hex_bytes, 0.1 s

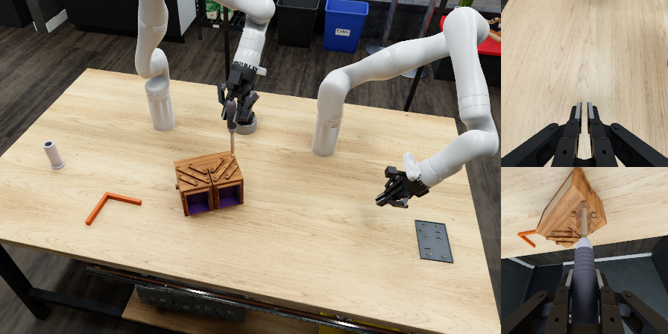R -50 726 956, -28 76 -59, 90 -1 -44, 29. L 415 921 793, -55 83 12, 9 -9 99, 8. Camera 1046, 1 70 71, 100 -1 0

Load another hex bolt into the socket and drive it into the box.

800800800800800800FFF6EA7E37BD82F7277D5E4F
